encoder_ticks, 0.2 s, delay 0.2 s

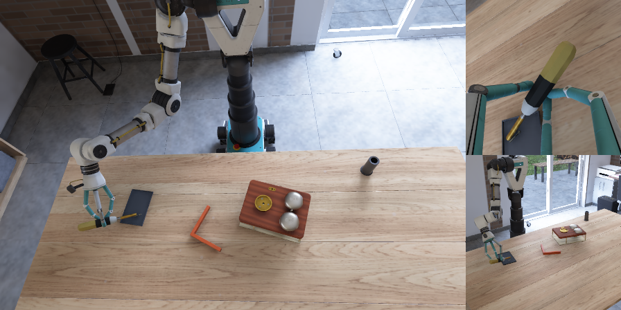R joints 24 13 28 86 24 -75 118, 667 -528 820, 69 4 -72, -60 -52 -60, 18, tips 0 -25 198, 3 10 195, -4 10 195. Torso joints 399. Base. Camera 951 65 1808, -49 -9 -86, -2 100 -9
2319,2195,2372,3024,2319,1196,3388,18,0,-25,198,3,10,195,-4,10,195,399,0,0,2048

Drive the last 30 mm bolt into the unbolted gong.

2340,2211,2388,2967,2293,1232,3411,18,0,8,186,-14,-13,183,16,-12,182,399,0,0,2048
